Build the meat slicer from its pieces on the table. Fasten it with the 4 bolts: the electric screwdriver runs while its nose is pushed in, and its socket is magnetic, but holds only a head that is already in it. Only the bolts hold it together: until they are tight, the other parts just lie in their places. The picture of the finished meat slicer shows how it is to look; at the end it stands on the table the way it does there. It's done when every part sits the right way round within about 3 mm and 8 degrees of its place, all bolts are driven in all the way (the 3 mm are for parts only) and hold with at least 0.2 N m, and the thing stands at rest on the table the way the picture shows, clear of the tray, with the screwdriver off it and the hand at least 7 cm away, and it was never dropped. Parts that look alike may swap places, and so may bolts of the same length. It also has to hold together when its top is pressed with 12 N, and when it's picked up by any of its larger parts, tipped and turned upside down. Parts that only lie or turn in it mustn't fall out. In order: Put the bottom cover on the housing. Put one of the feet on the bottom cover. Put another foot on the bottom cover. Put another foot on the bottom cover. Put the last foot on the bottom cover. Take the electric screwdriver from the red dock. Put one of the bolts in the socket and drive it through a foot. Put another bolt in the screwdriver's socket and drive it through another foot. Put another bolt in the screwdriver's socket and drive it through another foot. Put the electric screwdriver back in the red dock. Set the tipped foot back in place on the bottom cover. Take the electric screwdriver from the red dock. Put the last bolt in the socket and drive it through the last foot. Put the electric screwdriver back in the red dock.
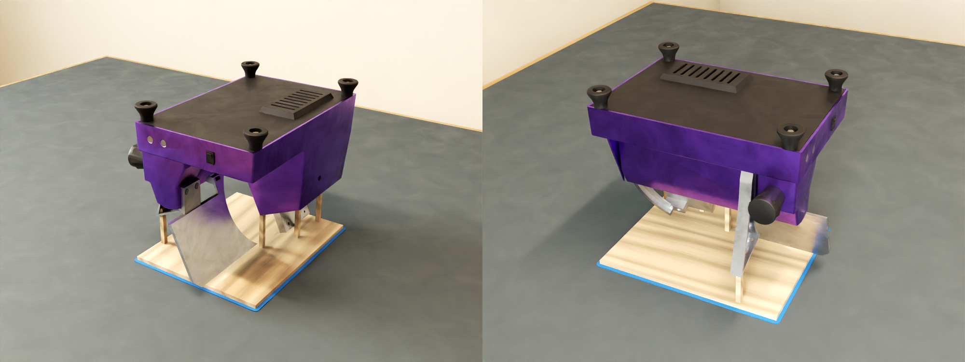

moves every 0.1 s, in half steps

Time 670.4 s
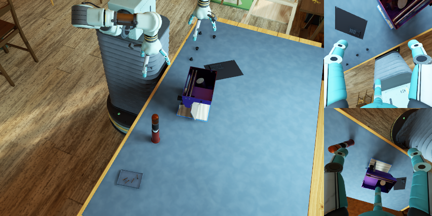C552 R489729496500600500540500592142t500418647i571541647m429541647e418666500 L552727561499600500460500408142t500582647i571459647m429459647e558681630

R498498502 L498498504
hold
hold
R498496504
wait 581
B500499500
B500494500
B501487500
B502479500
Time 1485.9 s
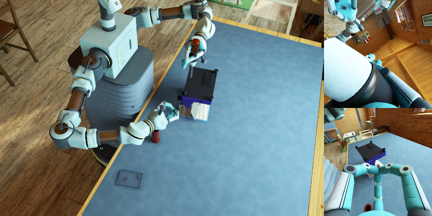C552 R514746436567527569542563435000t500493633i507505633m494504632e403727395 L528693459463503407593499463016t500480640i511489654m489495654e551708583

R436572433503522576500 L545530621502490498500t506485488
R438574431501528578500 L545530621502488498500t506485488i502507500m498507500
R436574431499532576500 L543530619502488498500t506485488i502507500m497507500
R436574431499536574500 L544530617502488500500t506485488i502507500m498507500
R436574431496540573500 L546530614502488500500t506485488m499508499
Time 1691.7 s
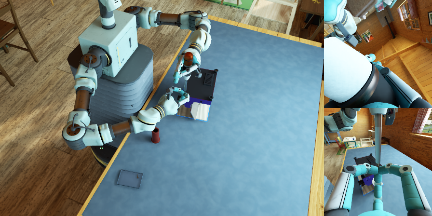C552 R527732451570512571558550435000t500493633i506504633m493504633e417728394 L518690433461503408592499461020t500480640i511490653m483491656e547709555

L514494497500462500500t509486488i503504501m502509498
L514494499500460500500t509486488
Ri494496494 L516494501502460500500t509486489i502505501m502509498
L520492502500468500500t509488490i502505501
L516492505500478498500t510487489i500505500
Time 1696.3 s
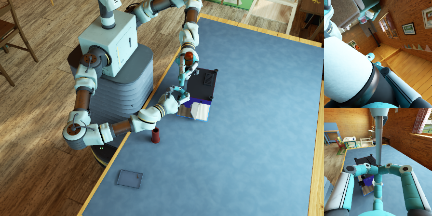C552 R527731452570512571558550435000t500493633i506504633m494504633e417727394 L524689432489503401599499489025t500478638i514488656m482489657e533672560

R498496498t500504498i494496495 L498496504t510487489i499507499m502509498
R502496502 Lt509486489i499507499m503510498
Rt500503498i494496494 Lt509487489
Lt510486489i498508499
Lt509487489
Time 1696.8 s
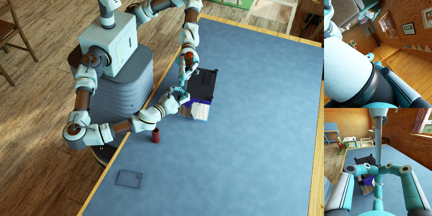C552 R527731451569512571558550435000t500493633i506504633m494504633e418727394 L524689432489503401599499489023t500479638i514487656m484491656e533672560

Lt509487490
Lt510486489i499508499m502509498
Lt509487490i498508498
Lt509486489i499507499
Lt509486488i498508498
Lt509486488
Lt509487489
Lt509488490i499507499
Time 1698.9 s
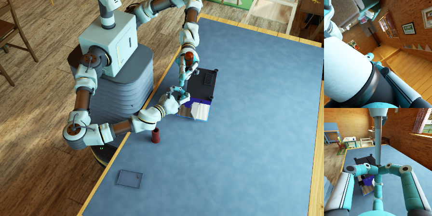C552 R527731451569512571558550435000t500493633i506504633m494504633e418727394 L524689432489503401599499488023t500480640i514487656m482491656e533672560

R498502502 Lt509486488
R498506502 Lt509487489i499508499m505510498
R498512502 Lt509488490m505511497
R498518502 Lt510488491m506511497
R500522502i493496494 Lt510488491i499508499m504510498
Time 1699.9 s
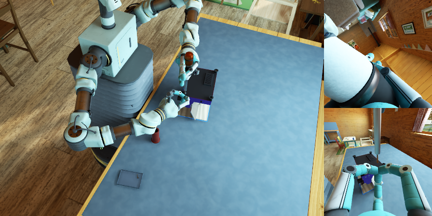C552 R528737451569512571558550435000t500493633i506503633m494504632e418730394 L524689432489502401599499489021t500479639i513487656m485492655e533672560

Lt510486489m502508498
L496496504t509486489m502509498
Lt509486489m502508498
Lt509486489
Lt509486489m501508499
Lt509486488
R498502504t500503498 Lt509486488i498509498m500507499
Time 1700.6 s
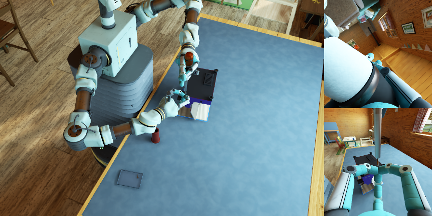C552 R528736451569512571558550435000t500493633i506503633m494504632e418730394 L524690432489502401599499489019t500480639i513487656m487494654e534673560

R498510502 Lt510486489m498506500
R496514502 Lt510487490
Lt510487490i499508499m497506500
Lt509487489i500507500
R498500504 Lt510486489i499507499
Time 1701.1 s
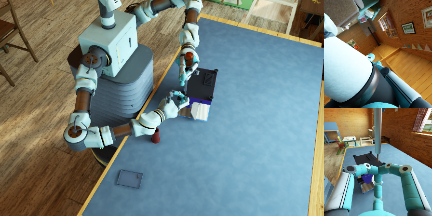C552 R527738451569512571558550435000t500493633i506503633m494504632e417731394 L524690432489502401599499489022t500479639i512488655m484491656e534673560

Lt510486489i500507499
Lt510487490
Lt510486489m501508499
Lt510486488
Lt510486488
Lt510486489m500508499
Lt510487490i501507500
Lt510488490
Lt509487489i501507500
Lt510486489m501509498
Lt510487490i500507499m502509498
Lt510487490i498508499m503509498
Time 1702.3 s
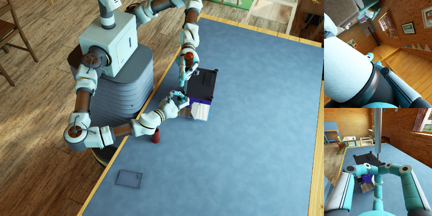C552 R527738451569512571558550435000t500493633i506503633m494504632e417731394 L524690432489502401599499489023t500480639i514487656m484491656e534673560

Lt510486489m503509497
Lt510486489
Lt510486488i500507499m502509498
Lt510486488i500508499m500507499
Lt510486489i500508499m499507500
Lt510487490i497509498
Lt510487490
Lt510487489i498509498m500508499
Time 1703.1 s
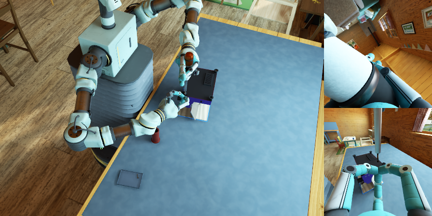C552 R527738451569512571558550435000t500493633i506503633m494504632e417731394 L524690432489502401599499489019t500480640i512488655m486492655e534673560

Lt510486489i499508499m500508499
Lt510486489i499508499
Lt510487490
Lt510486489i500508499
Lt510486489
Lt510486488i501507500
Lt510486488m502509498
Lt510487489i502507500
Lt510488490
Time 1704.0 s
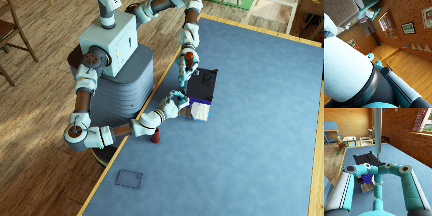C552 R527738451569512571558550435000t500493633i506503633m494504632e417731394 L524690432489502401599499489022t500478637i513487656m486493655e534673560

Lt510488491
Lt510488491
Lt510487489
Lt510486489i499508499m499507499
Lt510487489
Lt510487490
Lt510486489
Lt510486489
Lt510486489i499508498
Lt510486489
Lt510486489i499508499
Lt510486488m499507499
Lt510486488
Lt510486489
Lt510487490i500508499
Lt510487490
Lt510487489
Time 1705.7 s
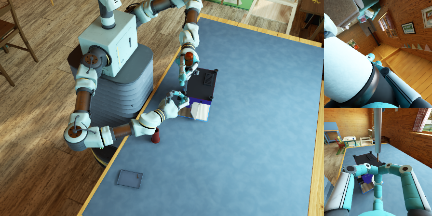C552 R527738451569512571558550435000t500493633i506503633m494504632e417731394 L524690432489502401599499489019t500480639i512488655m486493655e534673560

Lt510486489i501507499
Lt510486489
Lt510487490
Lt510486489
Lt510486488i502507500m499507500
Lt510486488
Lt510487489m499507500
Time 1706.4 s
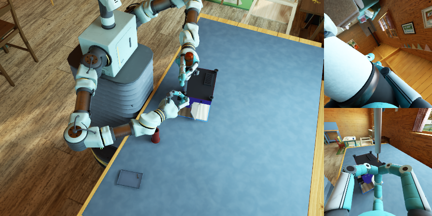C552 R527738451569512571558550435000t500493633i506503633m494504632e417731394 L524690432489502401599499489024t500478638i513488655m482490656e534673560

Lt510488490i500507500
Lt510488491m503510498
Lt510488491m505511497
Lt510487490m506511497
Lt510486489m507512496
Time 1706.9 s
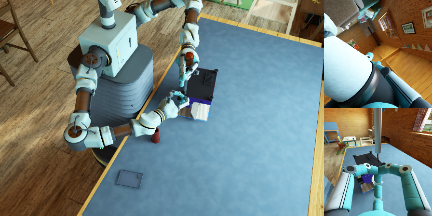C552 R527738451569512571558550435000t500493633i506503633m494504632e417731394 L524690432489502401599499489023t500481640i516486656m483491656e534673560

Lt510486489m508512496
Lt510485488i496509498m501509498
Lt510485488m500509498
Lt510486489m499509498
Lt510486488m500509497
Lt510486489m506512495
Lt510486489m503511496
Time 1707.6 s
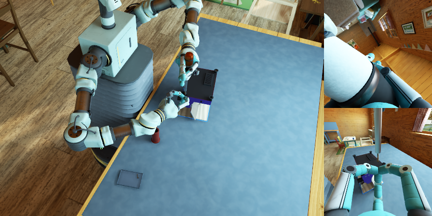C552 R527738451569512571558550435000t500493633i506503633m494504632e417731394 L524690432489502401599499489019t500479638i512488655m487493654e534673560

Lt510486489i499507499m498508498
Lt510486489m496507499
Lt510487489m497506499
Lt510486489i500507499m496506500
Lt510487489m495505500
Lt510487490m495504501
Lt510486489i501506499m495504501
Lt510487489m495504501
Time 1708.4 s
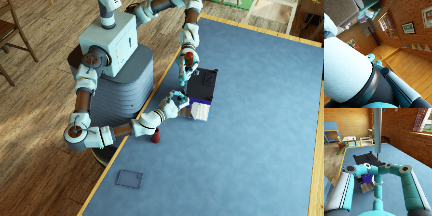C552 R527738451569512571558550435000t500493633i506503633m494504632e417731394 L524690432489502401599499489018t500480639i511488654m486493654e534673560

Lt510487489i501507499
Lt510486489i502506500
Lt510488490
Lt510487490i503506501
Lt510486489m497505500
Lt510487489i501507500
Lt510487489
Lt510486489m498505500
Lt510487490
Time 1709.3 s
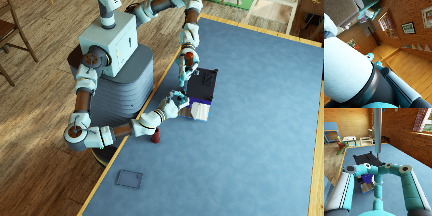C552 R527738451569512571558550435000t500493633i506503633m494504632e417731394 L524690432489502401599499489023t500478638i514486656m484492655e534673560

Lt510487489i499509499
Lt510486489m499506500
Lt510487489
Lt510486489m499506500
Lt510487489
Lt510487490m500506499
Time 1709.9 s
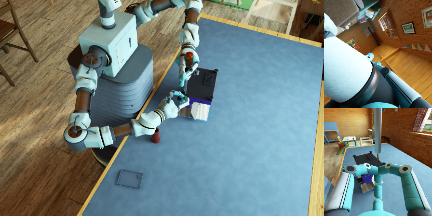C552 R527738451569512571558550435000t500493633i506503633m494504632e417731394 L524690432489502401599499489025t500479639i514487656m481490657e534673560

Lt510486489m500507499
Lt510486489
Lt510486489i499509498m502509499
Lt510486489
Lt510486488i498509498m504510498
Lt510486488i498509498
Lt510487489i500508499
Lt510488490i501507500m502510498
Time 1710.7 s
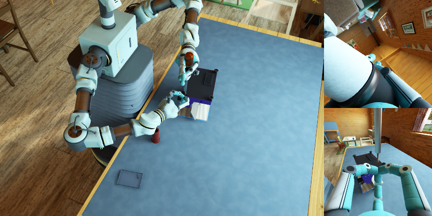C552 R527738451569512571558550435000t500493633i506503633m494504632e417731394 L524690432489502401599499489021t500478637i510490654m484491656e534673560

Lt510488491
Lt510488491m500509499
Lt510487489m501509498
Lt510486489i500507499m500509499
Lt510487489m500508499
Lt510487490m500509498
R498496502 Lt510486489m502510498
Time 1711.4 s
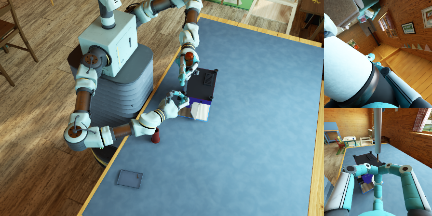C552 R527738451569512571558550435000t500493633i506503633m494504632e417731394 L524690432489502401599499489023t500479638i512489655m481489657e534673560

R496498498t500502498i497498497m503498498 L496492504t510486489m503511498
R492498495t500498500i501501499m499500500 L497492506t510486489m504511497
R483502491499500506500t500494500i504503500m496503500 L497494516t510486489m502511497
R477502488499500512500t500496500i503502500m497502500 L498504528t510486488m503511497
R475506490496498528500t500495500i505503500m495503500 L498522548502502500500t510486488m501510497
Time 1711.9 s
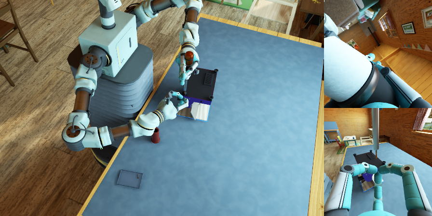C552 R525739449569514571556551435005t500489633i509505633m491505632e415730394 L524690433489502401599499488021t500480639i512489655m484491656e534672562

R478510496496496545500 L498538566t510486489i500506500m503511496
R482512504492498563500t500497500 L501556580502504500500t510487490m501510497
R487516509489500577500 L504566588500504500500t510487490i500506500e536536565
R491518513486504586500 L504576592500506500500t510487489m500509496
R493520515484508590500 L502578594t510486489i501507500m498508498
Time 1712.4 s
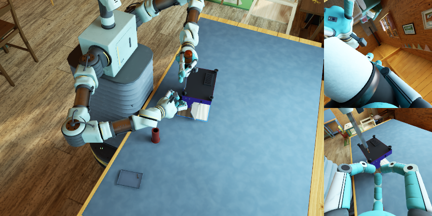C552 R522743449558540571537565434013t500485633i513507633m488507632e420719394 L524699447487502401599499487020t500480639i514486656m487494654e540677574

R493520517482512590500e590416516 L502578590t510487489i501507500m496506499
R494522519480516590500 L501574584502504500500t510487490m493504501e530556566
R494522521476518590500 L500566570t510486489i498509499m493503501
R494522521474520589500 L499560554502504500500t510487490m493503502
R496524520470520587500 L497550534t510486489i498509499m493503502
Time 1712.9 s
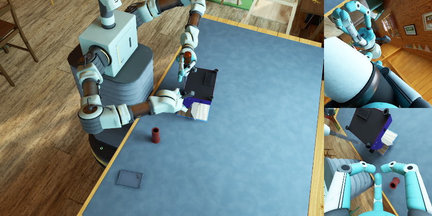C552 R520750452522579558482562423013t500485632i513507633m487507632e439703398 L525716464485501401599499484023t500480640i517484657m486494654e546688587

R496524520467522583500 L498540518t510486489i497510498
R496524520465524581500 L497524508t510486488m498505500e506518499
R494524523461524580500 L496514504t510486489i498510498
R494526523457524580500 Lt510486489i497510498m500506500
R494526523455524576500 Lt510487490i498510498
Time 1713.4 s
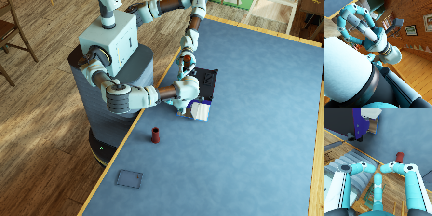C552 R518756455479591536444519419013t500485632i513507633m487507632e463691413 L526723466484502401599499484021t500480639i512488655m483492655e547692588

R496524522456522568500 Lt510487489m502507499
R498520520461518558500 Lt510486489i499509498
R497514516468514543500e579512573 Lt510487489i499509498
R497508510477510530500 Lt510486489m502508498
L496496500t510487490
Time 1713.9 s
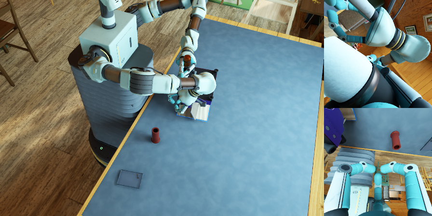C552 R517760458447583518435475428013t500485632i513507633m487507632e482690429 L526723466484502401599499484018t500479638i508491653m485492655e547692588

R496502502495502508500 Lt510487490i502507500
Lt510487489i502506500m500508499
Lt510486489i502506500m501508499
Lt510487489i502506500m500508499
Lt510486489m499507499
Lt510487490i502506500
Lt510487490i502506500
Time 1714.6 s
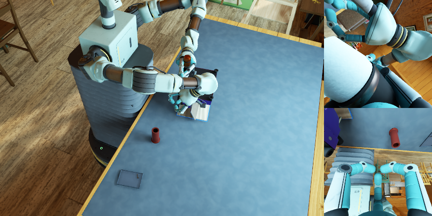C552 R517760458444581517436471429013t500485632i513507633m487507632e484690431 L526723466484502401599499484018t500480640i511489654m486492655e547692588

Lt510486489i502505501
Lt510486489i502505501
Lt510486488i502505500
Lt510486488
Lt510487489i496510498m499508500
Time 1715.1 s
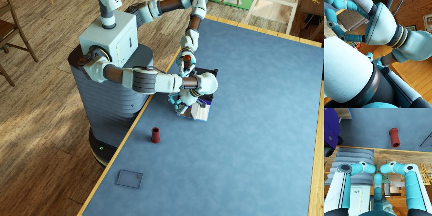C552 R517760458444581517436471429013t500485632i513507633m487507632e484690431 L526723466484502401599499484024t500478638i516485657m486492655e547692588

Lt510487490i495511498
Lt510488491i494511498m499508499
Lt510486489i499508499m500508499
Lt510486489i496511497m503510498
Lt510485488i496511497m502510498
Lt510486489i495511497m503510498
Lt510485488i501508498m503510498
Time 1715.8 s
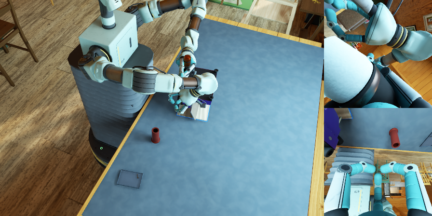C552 R517760458444581517436471429013t500485632i513507633m487507632e484690431 L526723466484502401599499484023t500480640i513487656m482490656e547692588

Lt510486489i495511496m502510498
Lt510485488i501508498m503510497
Lt510486489i498509497m502510497
Lt510485488i504506499m503511497
Lt510486489i505505500m501509497
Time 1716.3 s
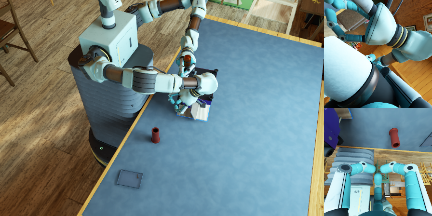C552 R517760458444581517436471429013t500485632i513507633m487507632e484690431 L526723466484502401599499484020t500480640i510490653m483491656e547692588

Lt510486488i506504501m503510496
Lt510486489i507503501m500509497
Lt510486489i507503501m500508496
Lt510487490i506503501m499508497
Lt510487490i506503501m497507498
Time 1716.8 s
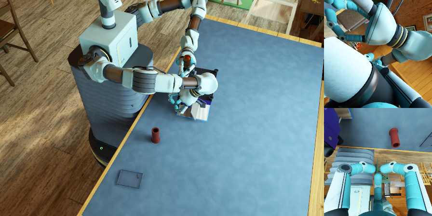C552 R517760458444581517436471429013t500485632i513507633m487507632e484690431 L526723466484502401599499484018t500479639i514488654m490495652e547692588

Lt510486489i506504501m494505501
Lt510486489i505504501m493504502
Lt510486489m495505501
Lt510486489i502505501m495505501
Lt510486489i501506500
Lt510486489i498508499
Lt510486489i495510498m496505501
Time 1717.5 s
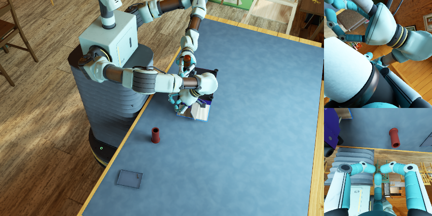C552 R517760458444581517436471429013t500485632i513507633m487507632e484690431 L526723466484502401599499484021t500480640i516486656m486494654e547692588

R504496502500492498500 Lt510486489
R516496503500480496500 Lt510486489i496509499m498506500
R536496503499460492500e538506547 Lt510486488
R554496503499442490500e552510566 Lt510486488
R569496504497426492500 Lt510486489i498508499
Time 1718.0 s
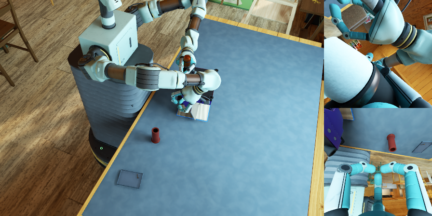C552 R520760458445583509445472421013t500485632i513507633m487507632e488690437 L526723466484502401599499484023t500479639i515486656m484492655e547692588

R577494503498418496500 Lt510487490i497509498m500507500
R579494505496416500500e565522617 Lt510487490i496510498
R577494505496418504500 Lt510486489i497509498m500506500
R563496504497432506500e549538596 Lt510486488i496510498
R546496502497448508500 Lt510486489m504510498
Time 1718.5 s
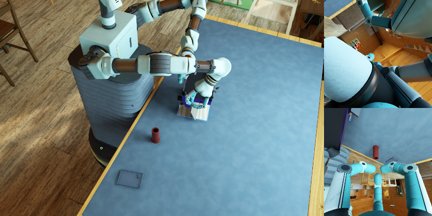C552 R537760457449583478495471404013t500485632i513507633m487507632e500693458 L526723466484502401599499484024t500480640i513487655m480489657e547692588

R526498500 Lt510486489m505511498
R510498499498484502500 L494496499502500498500t510486489m506511497
Lt510486489i498509498m506511497
Lt510486489m503510497
R494498501 Lt510486489i499508499m500508498
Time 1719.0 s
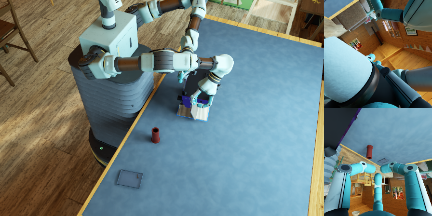C552 R542760457452581468513470405013t500485632i513507633m487507632e502695464 L526723466484502401599499484017t500480640i510489654m486492655e547692588

Lt510486489i500508499
Lt510486489m500508499
Lt510486489i501508499
Lt510486489i501507499
L496496500t510486489m498508499
Lt510486489i500508499m498507500
Lt510486489i499508499
Lt510486489m498507500
Lt510486489i500507500m499508499
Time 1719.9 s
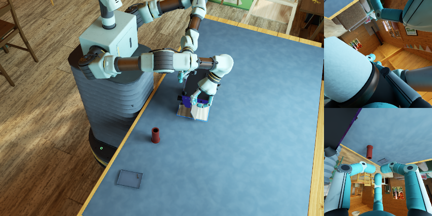C552 R542760457452581468513470405013t500485632i513507633m487507632e502695463 L526723466484502401599499484020t500480640i510489654m482490656e547692588

Lt510486488i501507500m501509498
Lt510486489i502506500m505511497
Lt510486489i502507500m506512496
Lt510486489m507512496
Lt510486489m501509497
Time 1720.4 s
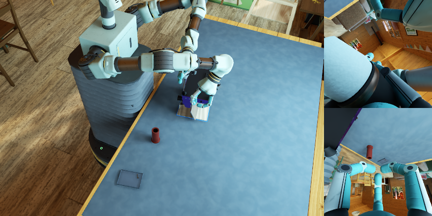C552 R542760457452581468513470405013t500485632i513507633m487507632e502695463 L526723466484502401599499484023t500480640i515486656m484491656e547692588

Lt510486489i500508499m506512496
Lt510486488i500508499m503511496
Lt510486489i499508499m497507498
Lt510486489i498509499m497507498
Lt510486489i497509499m497506499
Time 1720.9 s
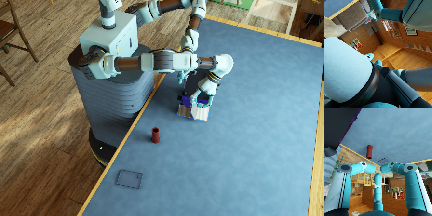C552 R542760457452581468513470405013t500485632i513507633m487507632e502695463 L526723466484502401599499484019t500479639i515487656m488495653e547692588

Lt510486489m496505500
Lt510486489m494505501
Lt510486489i495511497m494504501
Lt510486489i494512497m495505501
Lt510486488i496510497m496505501
Lt510486488
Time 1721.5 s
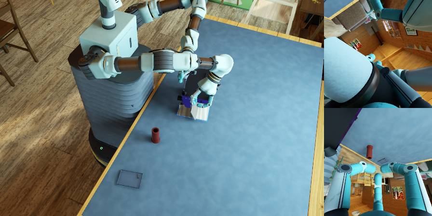C552 R542760457452581468513470405013t500485632i513507633m487507632e502695463 L526723466484502401599499484019t500480639i510489655m485493655e547692588

Lt510486489m498506500
Lt510487490i500508499m498506500
Lt510487490i500508499m498506500
Lt510486489
Lt510486489
Lt510486489i501508500m500507499
Lt510486489m500507499
Lt510486488i502507500
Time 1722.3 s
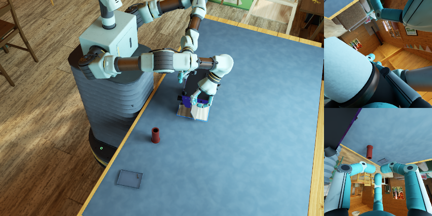C552 R542760457452581468513470405013t500485632i513507633m487507632e502695463 L526723466484502401599499484022t500479638i512488655m482491656e547692588

Lt510486488i503506500m501508499
Lt510487489
Lt510488490i503507500
Lt510488491m503509498
Lt510488491
Lt510488490
Lt510486489i500508499m501508498
Lt510486489
Lt510486489i499508499
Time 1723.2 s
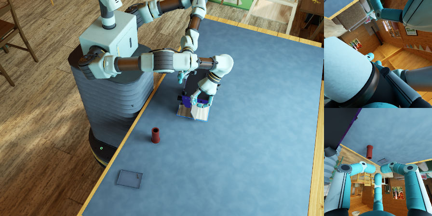C552 R542760457452581468513470405013t500485632i513507633m487507632e502695463 L526723466484502401599499484020t500480640i513488655m487493655e547692588

Lt510486489m500507499
Lt510486489m499507500
Lt510486489m498507500
Lt510486489m499507499
Lt510486489m500508499
Lt510486488
Lt510486488i499508499m500508499
Lt510486489m500508498
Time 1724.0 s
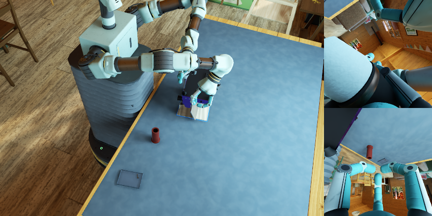C552 R542760457452581468513470405013t500485632i513507633m487507632e502695463 L526723466484502401599499484023t500478638i513488655m484491656e547692588

Lt510487490
Lt510487489m501508498
Lt510486489m501508498
Lt510487489m499507499
Lt510487490i499507499
Lt510487490
Lt510487490m498507500
Lt510486489
Lt510486489m498507500
Lt510486488
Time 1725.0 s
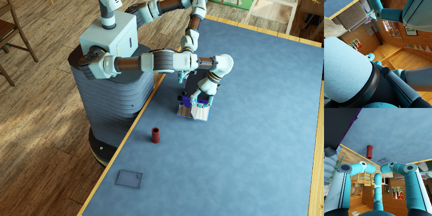C552 R542760457452581468513470405013t500485632i513507633m487507632e502695463 L526723466484502401599499484019t500481640i512488655m485492655e547692588

Lt510485488
Lt510486489
Lt510486489i500507500
Lt510486489
Lt510486489
Lt510486488
Lt510486488i495510498m501509498
Lt510486489i494511498
